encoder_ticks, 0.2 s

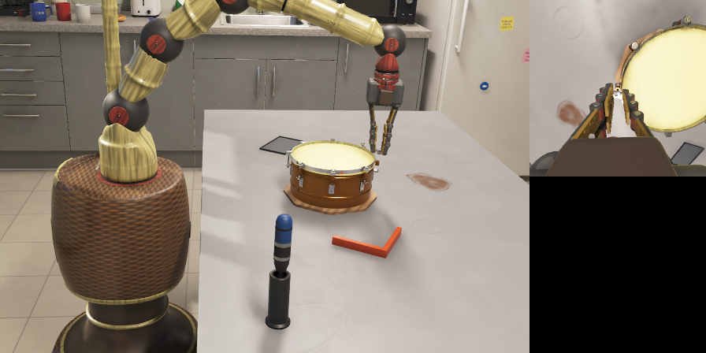R joints 11 29 15 66 0 70 89, 717 -133 155, 1 1 -100, -98 19 -1, 16. Torso joints 41. Base. Camera 264 -1623 694, 9 92 -39, 100 -8 3
2175,2374,2224,2800,2049,2841,3066,16,41,0,0,2048

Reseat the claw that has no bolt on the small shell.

2172,2374,2229,2803,2044,2829,3065,0,41,0,0,2048
